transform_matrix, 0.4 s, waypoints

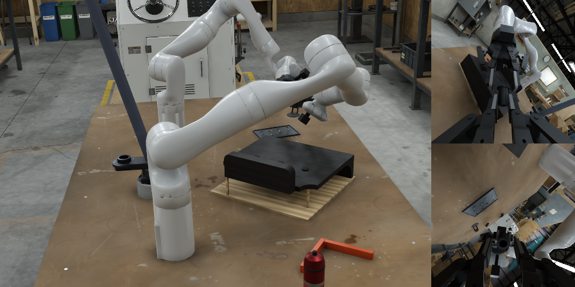R 472 227 181, -37 84 -39, -79 -7 61, 38. L 457 284 165, -11 -99 -7, -69 2 73, 16. Camera 100 -1606 814, 5 92 -38, 100 -7 -4
right matrix: -0.492 -0.787 -0.373 0.472 -0.533 -0.066 0.843 0.227 -0.688 0.613 -0.387 0.181; gripper: 0.038
left matrix: 0.717 -0.688 -0.113 0.457 -0.133 0.023 -0.991 0.284 0.684 0.725 -0.075 0.165; gripper: 0.016

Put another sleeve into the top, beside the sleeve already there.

right matrix: -0.492 -0.787 -0.372 0.471 -0.533 -0.066 0.844 0.229 -0.688 0.613 -0.387 0.181; gripper: 0.000
left matrix: 0.717 -0.688 -0.113 0.457 -0.133 0.023 -0.991 0.283 0.684 0.725 -0.075 0.165; gripper: 0.000
